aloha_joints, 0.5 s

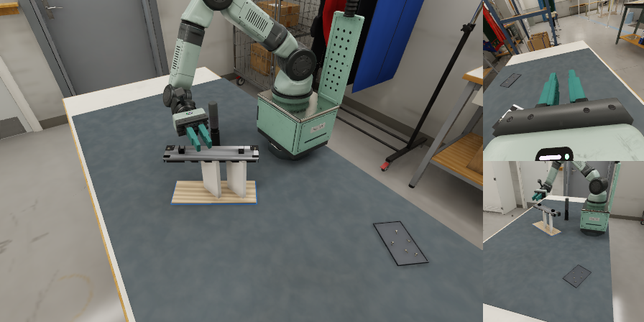R joints 20 47 15 111 77 71 24, 468 122 1043, 10 98 -20, 100 -9 2, 22. Camera 703 676 1482, -42 -64 -65, -84 55 0
[0.346, 0.812, 0.255, 1.937, 1.346, 1.248, 0.427, 0.24]

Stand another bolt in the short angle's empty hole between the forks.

[0.088, 0.699, 0.292, 1.938, 1.175, 1.110, 0.591, 0.24]
